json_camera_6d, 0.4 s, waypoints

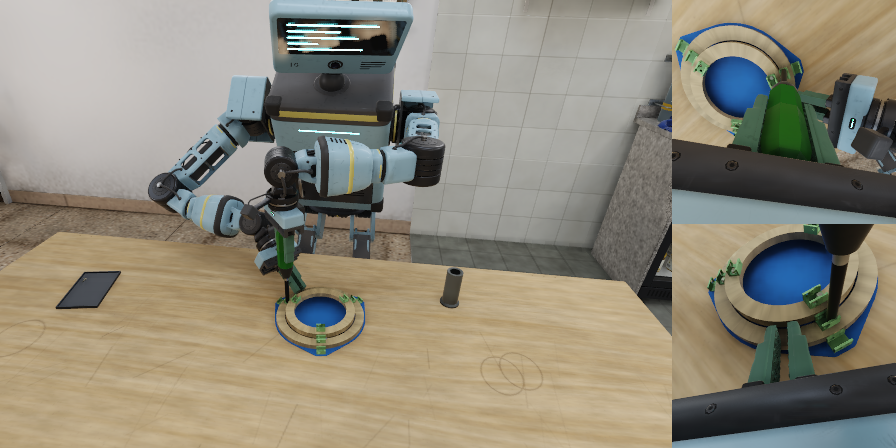R -96 160 1028, 57 77 -27, -72 32 -61, 10. L -117 66 922, -2 88 48, -50 -42 76, 33. Base. Camera 656, 2 -88 -47
{"right": {"position": [-0.096, 0.160, 1.028], "rotation": [0.387, -0.547, -0.742, -0.724, 0.319, -0.612], "gripper": 0.010}, "left": {"position": [-0.117, 0.066, 0.922], "rotation": [-0.866, 0.222, -0.448, -0.499, -0.424, 0.756], "gripper": 0.033}, "base": [0.000, 0.000, 0.000]}

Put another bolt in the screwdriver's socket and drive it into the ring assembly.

{"right": {"position": [-0.096, 0.162, 1.028], "rotation": [0.390, -0.541, -0.745, -0.725, 0.319, -0.611], "gripper": 0.010}, "left": {"position": [-0.117, 0.070, 0.925], "rotation": [-0.866, 0.224, -0.447, -0.499, -0.426, 0.754], "gripper": 0.000}, "base": [0.000, 0.000, 0.000]}
